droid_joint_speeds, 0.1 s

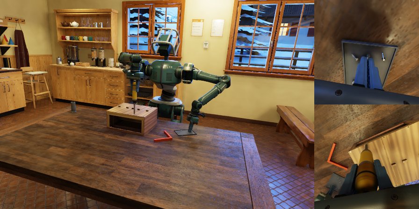R joints 111 8 -106 55 -65 92 57, 568 -56 1091, 0 0 -100, -21 -98 0, 31. L joints 79 72 -116 113 -106 49 161, 359 313 777, 8 -16 -98, 90 44 0, 2. Torso joints 398. Base. Camera 1799 502 1369, -92 -29 -27, -32 95 5

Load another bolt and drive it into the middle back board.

[-0.02, -0.06, 0.00, -0.13, 0.00, 0.03, -0.05, 1.00, 0.00, -0.02, 0.01, -0.02, 0.02, 0.00, -0.01, 1.00, 0.000, 0.000, 0.000, 0.00]
